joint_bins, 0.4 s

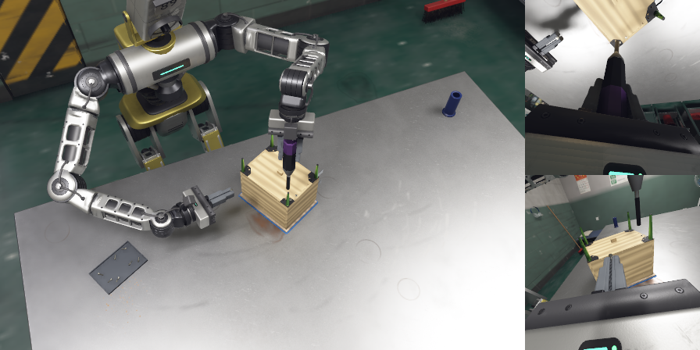R joints 51 42 -67 89 -30 47 -92, 457 -16 935, -1 100 -9, 100 1 0, 2. L joints 99 30 -69 79 89 -99 11, 541 130 1109, 24 -18 -95, 62 78 1, 34. Torso joints 376. Base. Camera 1176 -326 2148, -49 29 -82, 52 85 -1

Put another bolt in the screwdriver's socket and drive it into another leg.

127 127 128 127 128 128 127 1 135 101 127 145 131 126 173 55 130 128 128 128
